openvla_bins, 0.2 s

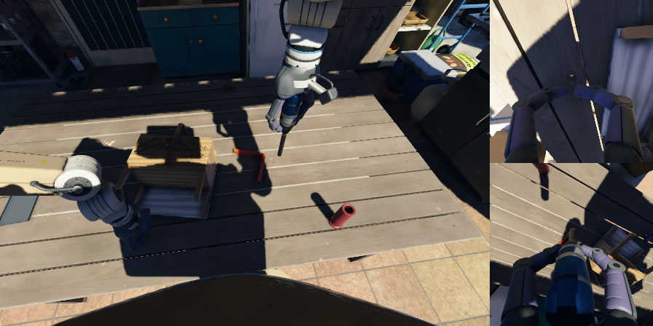R 96 -90 468, 0 57 82, -87 41 -28, 24, tips 0 -21 145, 0 20 145. L -314 219 642, 0 57 82, 11 -81 57, 8, tips 0 13 130, 0 -12 130. Base. Head 0 55. Camera 680, 0 -57 -82

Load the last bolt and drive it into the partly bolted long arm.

128 128 128 128 128 128 19 128 128 128 128 128 128 128 128 128 128 128 128 18 128 128 128 128 128 128 128 128 128 128 128
